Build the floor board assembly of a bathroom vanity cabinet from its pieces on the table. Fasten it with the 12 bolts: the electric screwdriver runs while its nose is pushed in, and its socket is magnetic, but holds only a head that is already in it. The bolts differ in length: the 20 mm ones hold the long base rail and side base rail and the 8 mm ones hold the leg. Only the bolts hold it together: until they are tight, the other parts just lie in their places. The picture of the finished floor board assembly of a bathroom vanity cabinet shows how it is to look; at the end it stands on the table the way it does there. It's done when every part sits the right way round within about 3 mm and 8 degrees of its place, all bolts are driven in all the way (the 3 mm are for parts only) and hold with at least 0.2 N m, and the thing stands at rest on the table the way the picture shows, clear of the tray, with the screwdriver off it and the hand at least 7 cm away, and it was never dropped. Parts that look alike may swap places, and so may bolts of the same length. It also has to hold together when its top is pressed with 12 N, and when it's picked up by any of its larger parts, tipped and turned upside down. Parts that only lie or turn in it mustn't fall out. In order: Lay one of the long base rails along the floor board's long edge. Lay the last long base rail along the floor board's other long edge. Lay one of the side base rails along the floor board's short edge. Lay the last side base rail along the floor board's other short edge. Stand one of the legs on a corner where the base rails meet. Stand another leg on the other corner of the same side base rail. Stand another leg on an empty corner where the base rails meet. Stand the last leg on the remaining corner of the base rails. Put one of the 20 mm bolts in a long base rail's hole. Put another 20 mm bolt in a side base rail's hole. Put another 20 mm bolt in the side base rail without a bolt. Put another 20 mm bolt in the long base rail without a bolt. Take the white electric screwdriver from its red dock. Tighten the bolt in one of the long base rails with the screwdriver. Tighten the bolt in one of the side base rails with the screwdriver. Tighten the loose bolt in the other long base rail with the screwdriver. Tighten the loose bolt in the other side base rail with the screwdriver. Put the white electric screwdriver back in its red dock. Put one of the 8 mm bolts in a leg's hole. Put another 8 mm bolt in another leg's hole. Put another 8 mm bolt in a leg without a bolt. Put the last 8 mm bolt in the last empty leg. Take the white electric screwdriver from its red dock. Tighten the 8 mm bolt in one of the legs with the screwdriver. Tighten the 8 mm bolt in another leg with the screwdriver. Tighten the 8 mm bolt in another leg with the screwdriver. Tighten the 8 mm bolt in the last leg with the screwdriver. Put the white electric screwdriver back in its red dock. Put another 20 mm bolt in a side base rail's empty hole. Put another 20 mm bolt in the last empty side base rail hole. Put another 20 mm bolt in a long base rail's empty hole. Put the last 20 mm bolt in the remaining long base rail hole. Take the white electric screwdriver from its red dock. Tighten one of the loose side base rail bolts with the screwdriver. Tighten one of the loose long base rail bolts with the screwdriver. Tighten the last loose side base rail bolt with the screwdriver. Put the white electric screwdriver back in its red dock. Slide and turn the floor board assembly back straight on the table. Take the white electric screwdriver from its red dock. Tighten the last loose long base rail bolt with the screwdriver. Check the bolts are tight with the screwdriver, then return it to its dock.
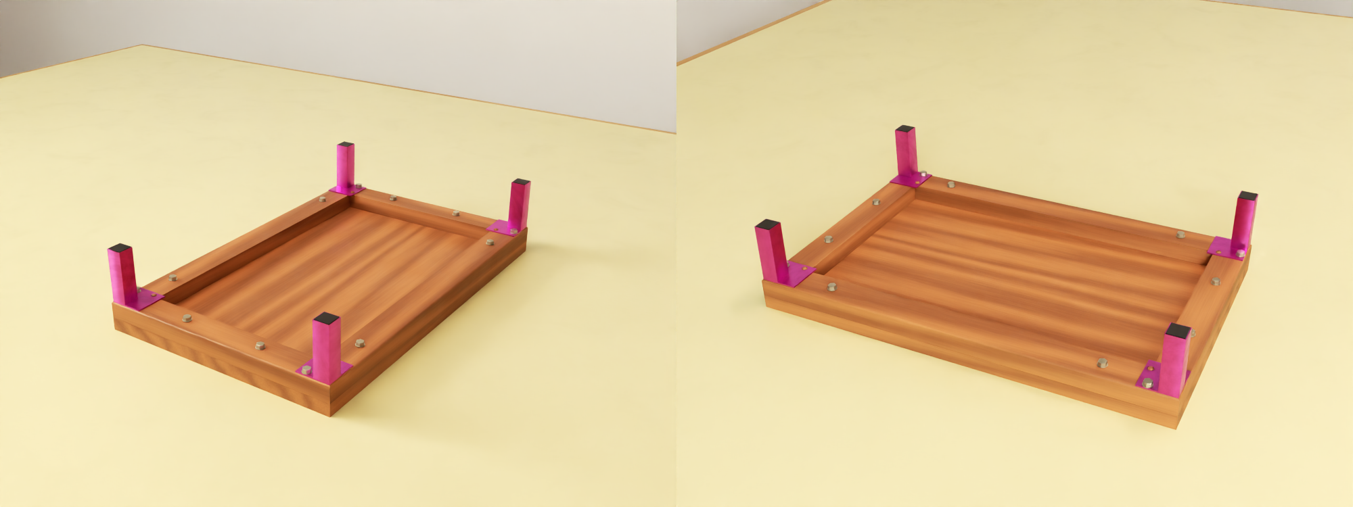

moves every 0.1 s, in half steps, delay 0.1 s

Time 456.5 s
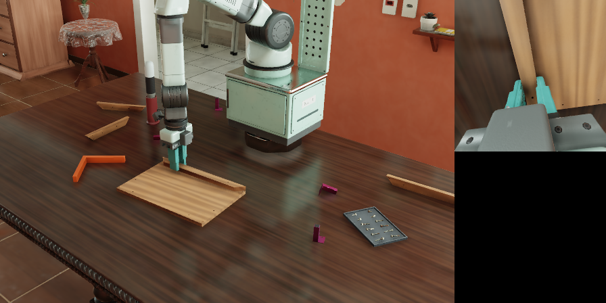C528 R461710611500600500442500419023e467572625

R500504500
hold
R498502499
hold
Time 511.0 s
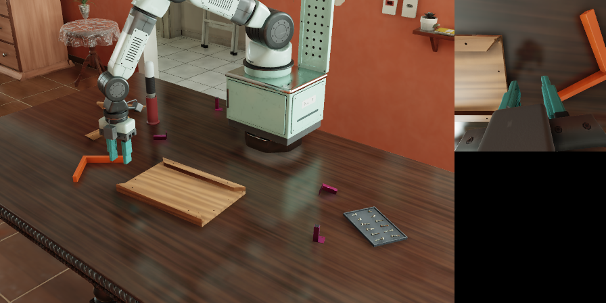C528 R419702607500600500410500545038e461577628

R483500530500538500500
R485502531501538498500
R484502532501540498500
R482500531500540500500
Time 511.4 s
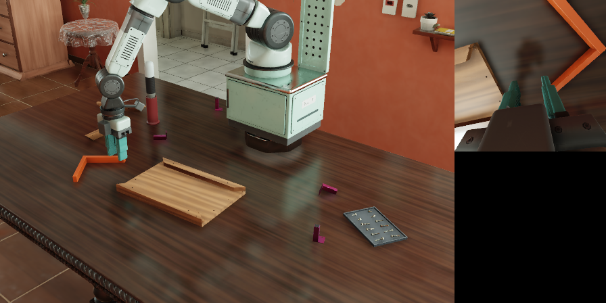C528 R416702613500600501427500568038e460577630

R485500531500540500500
R485500531500538500500
R485500531500540500500
R482500531500540500500
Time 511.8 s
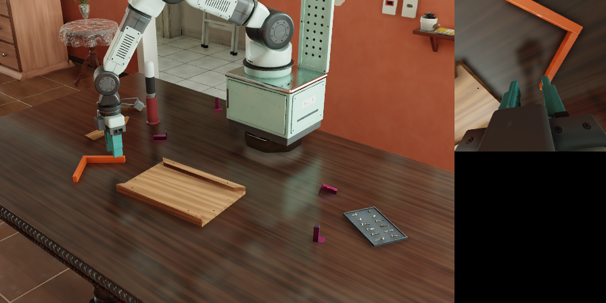C528 R412702619500600500449500586038e459578631

R483500530500538500500
R484500532500538500500
R483498530500538500500
R482498531500540500500
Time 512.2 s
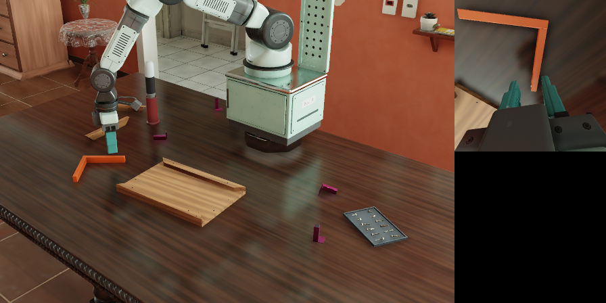C528 R409702626501600500475500597038e458579633

R482498531500540500500
R484500532500540500500
R483500530500538500500
R483500530500538500500
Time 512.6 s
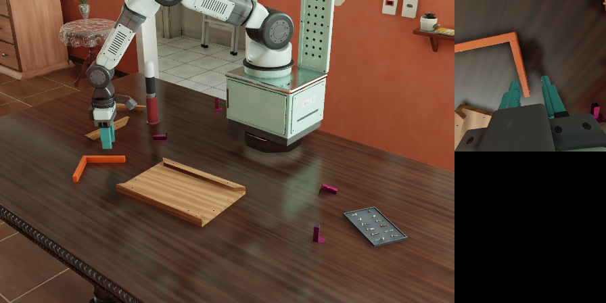C528 R405701632500600500503500600038e457580635

R482500531502540501500
R483500530500540500500
R483498530500540500500
R483498530500538500500
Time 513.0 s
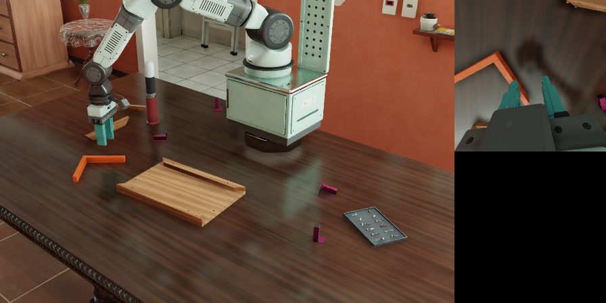C528 R402701638500600500532500595038e455581636

R484500528500538500500
R485500531500540500500
R485500531500540500500
R485500531500538500500
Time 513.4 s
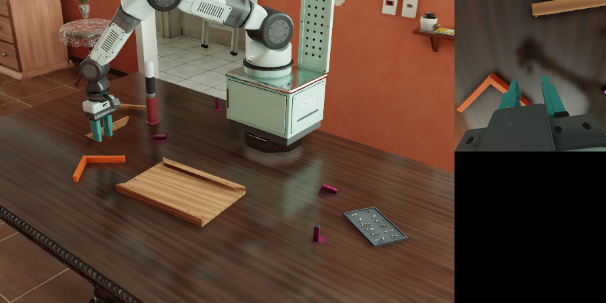C528 R399701644500600500557500582038e454583637

R484500532502540501500e494514498
R485500531500540500500
R485500531500538500500
R483498534500540500500
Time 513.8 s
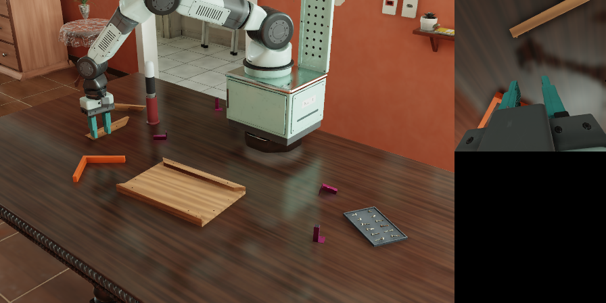C528 R395701651500600500578500563038e452586638

R485500531500540500500
R485500531500538500500
R483500530500538500500
R483500530500540500500
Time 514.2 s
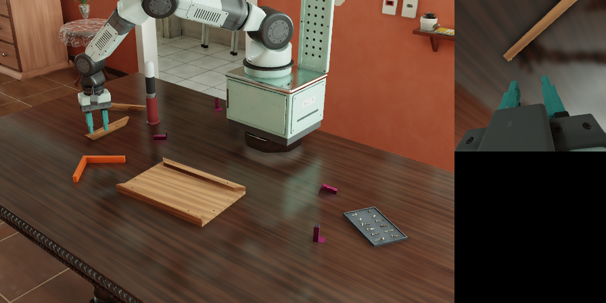C528 R392701657500600500592500539038e450588640

R483500530500540500500
R484500532502540501500
R482498531502540501500
R485498531500540500500
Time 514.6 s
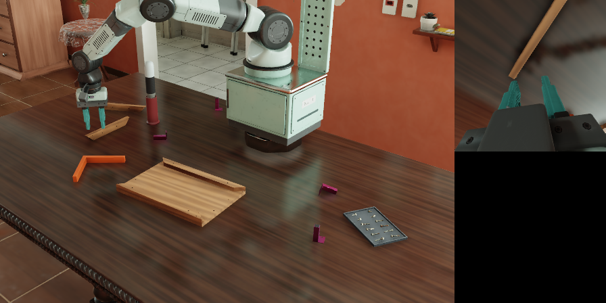C528 R388701664500600500599500511038e449591641

R483498530499538502500
R482498531499538502500
R482500531500540500500
R482502531500540500500
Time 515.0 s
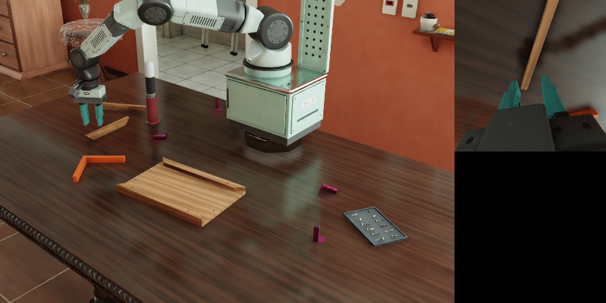C528 R385700670499600500599501483038e447594644

R483502530500538500500
R485500531500538500500
R487500527500536500500
R486500525500532500500
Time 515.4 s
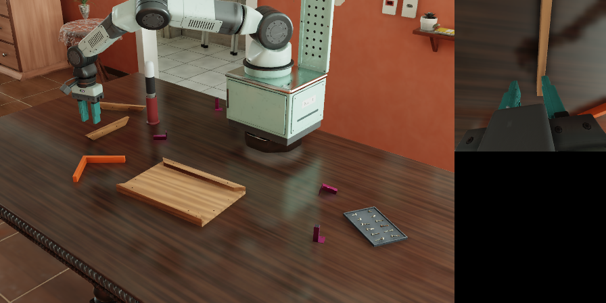C528 R382701676500600500590500456038e445599647

R490502520500524500500
R491500513500516500500
R497500505500508500500
R499500502
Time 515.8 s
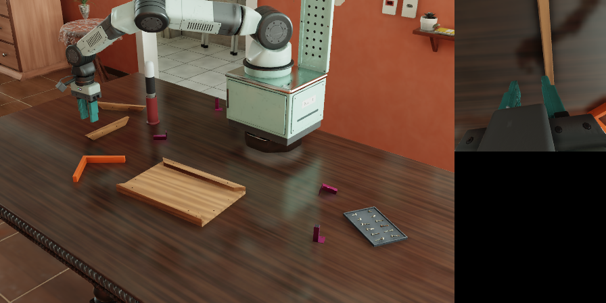C528 R380701680500600500582500442038e444601650

hold
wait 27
R500500500500502500495
R506502499
R517504497
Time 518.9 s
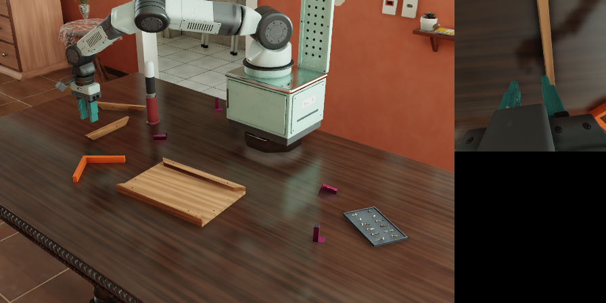C528 R380701680500600500581500442038e443602650

R529508493500500500495
R536512492e509486475
R538520489
R533524490
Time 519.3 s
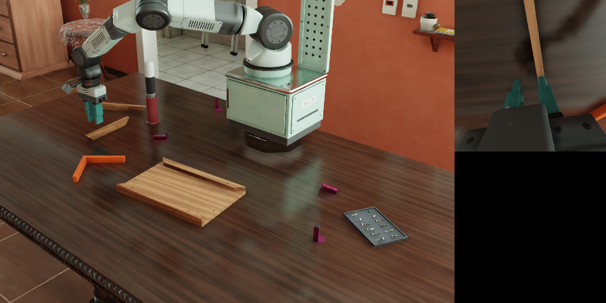C528 R386703678500600500581500441028e445599647

R523528494
R512528496
R506524499500500500503
R503516499
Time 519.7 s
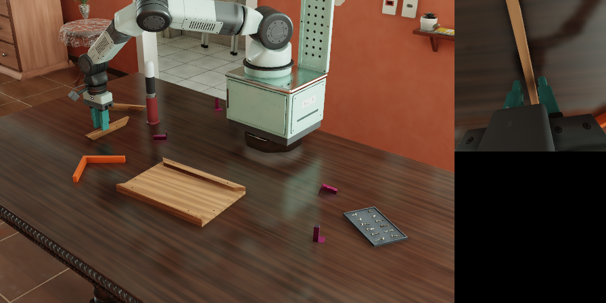C528 R390708677500600500581500441028e445600645

R502512501
R500506500
R500504500500500500495
hold
